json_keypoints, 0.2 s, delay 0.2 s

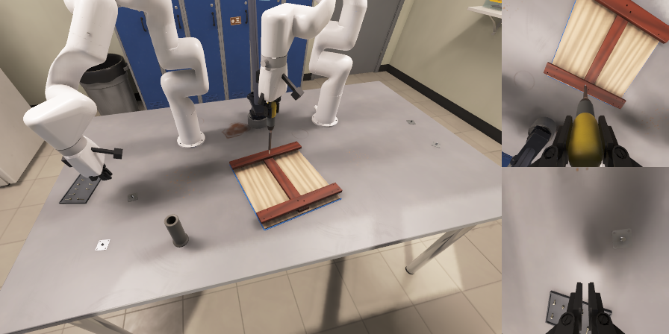R 295 -621 89, -17 8 -98, 99 0 -17, 8. L 271 -19 243, 0 0 -100, 61 -79 0, 34. Camera 940 -231 658, -69 14 -71, 22 98 -2
{"right": {"points": [315.0, -631.1, 206.5, 281.3, -621.3, 90.9, 308.5, -621.2, 86.3]}, "left": {"points": [270.6, -18.7, 362.9, 287.7, -40.1, 242.9, 254.6, 2.9, 242.8]}}

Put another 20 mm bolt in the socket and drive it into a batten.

{"right": {"points": [299.2, -706.8, 200.4, 271.4, -717.7, 83.3, 299.9, -721.0, 80.4]}, "left": {"points": [270.7, -18.6, 363.9, 277.4, -26.5, 244.0, 265.1, -10.6, 243.9]}}
